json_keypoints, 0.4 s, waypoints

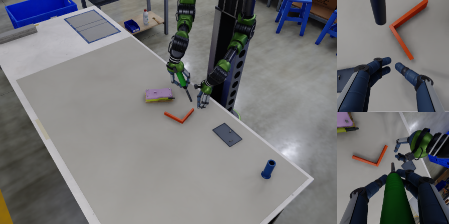R 481 214 1005, -22 37 -90, -75 53 40, 16, tips 0 -17 146, 12 16 146, -12 17 146. L 398 275 836, 45 13 -88, -30 -91 -29, 8, tips 0 13 146, 12 -12 146, -12 -12 146. Base. Camera 1246 1074 1995, -42 -55 -73, -79 61 0
{"right": {"points": [507.1, 168.8, 1113.3, 494.8, 204.0, 997.8, 467.6, 223.3, 1012.4], "thumb": [0.0, -17.3, 145.7], "index": [11.5, 15.6, 146.3], "middle": [-11.5, 16.7, 146.2]}, "left": {"points": [343.4, 259.6, 942.4, 393.4, 262.3, 832.4, 401.8, 287.8, 840.4], "thumb": [0.0, 13.2, 145.7], "index": [11.5, -12.0, 146.5], "middle": [-11.5, -11.7, 146.4]}, "base": [0.0, 0.0, 0.000]}

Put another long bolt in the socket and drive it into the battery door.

{"right": {"points": [509.2, 171.0, 1115.5, 490.8, 212.0, 1003.8, 474.8, 223.1, 1012.5], "thumb": [0.0, -6.8, 142.1], "index": [11.5, 10.4, 144.9], "middle": [-11.5, 6.6, 142.2]}, "left": {"points": [353.3, 314.3, 946.2, 379.8, 326.9, 828.9, 374.9, 354.1, 834.1], "thumb": [0.0, 12.7, 145.6], "index": [11.5, -11.6, 146.4], "middle": [-11.5, -11.3, 146.4]}, "base": [0.0, -0.1, 0.000]}
